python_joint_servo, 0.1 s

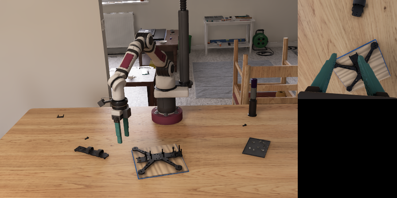R joints 20 43 76 -20 72 -111, 456 -162 138, 0 1 -100, -95 33 1, 51. Camera 1703 94 830, -92 -10 -38, -9 99 -6
arm.servo_j([0.346, 0.748, 1.327, -0.341, 1.265, -1.941])
arm.gripper.move(0.051)

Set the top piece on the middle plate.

arm.servo_j([0.452, 0.760, 1.331, -0.341, 1.238, -2.008])
arm.gripper.move(0.055)
